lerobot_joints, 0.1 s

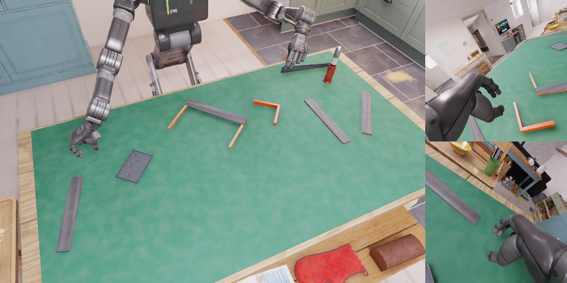R joints 55 32 -12 41 -5 -90 81, 542 -585 838, 1 5 -100, -16 -99 -5, 42, tips 14 18 124, 24 76 125, 7 75 125, -10 40 66, -21 39 59. L joints 39 53 -16 91 86 -65 -17, 545 319 1005, 16 -33 -93, -82 47 -31, 25, tips 15 -27 124, 24 -67 125, 6 -67 125, -10 -40 66, -21 -39 60. Torso joints 306. Base. Camera 1455 -438 1826, -59 26 -76, 40 92 1
{"right_j1.pos": 54.6, "right_j2.pos": 32.2, "right_j3.pos": -12.4, "right_j4.pos": 41.0, "right_j5.pos": -4.8, "right_j6.pos": -89.7, "right_j7.pos": 81.4, "right_grip.pos": 44, "right_thumb_x.pos": 14.5, "right_thumb_y.pos": 18.4, "right_thumb_z.pos": 124.4, "right_index_x.pos": 23.7, "right_index_y.pos": 75.6, "right_index_z.pos": 125.4, "right_middle_x.pos": 6.8, "right_middle_y.pos": 75.1, "right_middle_z.pos": 125.1, "right_ring_x.pos": -9.8, "right_ring_y.pos": 40.0, "right_ring_z.pos": 65.9, "right_little_x.pos": -20.7, "right_little_y.pos": 38.6, "right_little_z.pos": 59.4, "left_j1.pos": 38.9, "left_j2.pos": 52.8, "left_j3.pos": -15.6, "left_j4.pos": 90.9, "left_j5.pos": 85.7, "left_j6.pos": -65.2, "left_j7.pos": -16.7, "left_grip.pos": 26, "left_thumb_x.pos": 15.0, "left_thumb_y.pos": -27.2, "left_thumb_z.pos": 124.1, "left_index_x.pos": 23.6, "left_index_y.pos": -66.7, "left_index_z.pos": 125.1, "left_middle_x.pos": 6.4, "left_middle_y.pos": -67.3, "left_middle_z.pos": 125.0, "left_ring_x.pos": -9.6, "left_ring_y.pos": -40.3, "left_ring_z.pos": 66.0, "left_little_x.pos": -20.8, "left_little_y.pos": -38.8, "left_little_z.pos": 59.9, "t1.pos": 306.0, "forward.pos": 0.0, "left.pos": 0.0, "turn_left.pos": 0.0}

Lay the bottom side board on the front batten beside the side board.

{"right_j1.pos": 55.3, "right_j2.pos": 31.9, "right_j3.pos": -12.6, "right_j4.pos": 39.6, "right_j5.pos": -4.9, "right_j6.pos": -88.9, "right_j7.pos": 81.4, "right_grip.pos": 43, "right_thumb_x.pos": 14.6, "right_thumb_y.pos": 18.2, "right_thumb_z.pos": 124.4, "right_index_x.pos": 23.7, "right_index_y.pos": 75.7, "right_index_z.pos": 125.4, "right_middle_x.pos": 6.8, "right_middle_y.pos": 74.5, "right_middle_z.pos": 125.1, "right_ring_x.pos": -9.8, "right_ring_y.pos": 40.5, "right_ring_z.pos": 65.7, "right_little_x.pos": -21.0, "right_little_y.pos": 39.2, "right_little_z.pos": 59.2, "left_j1.pos": 39.3, "left_j2.pos": 52.5, "left_j3.pos": -15.9, "left_j4.pos": 90.5, "left_j5.pos": 85.5, "left_j6.pos": -65.4, "left_j7.pos": -16.8, "left_grip.pos": 26, "left_thumb_x.pos": 14.9, "left_thumb_y.pos": -27.3, "left_thumb_z.pos": 124.2, "left_index_x.pos": 23.6, "left_index_y.pos": -67.3, "left_index_z.pos": 125.0, "left_middle_x.pos": 6.4, "left_middle_y.pos": -67.3, "left_middle_z.pos": 125.1, "left_ring_x.pos": -9.7, "left_ring_y.pos": -40.4, "left_ring_z.pos": 66.0, "left_little_x.pos": -20.7, "left_little_y.pos": -38.8, "left_little_z.pos": 59.9, "t1.pos": 306.0, "forward.pos": 8.0, "left.pos": -4.0, "turn_left.pos": 0.0}
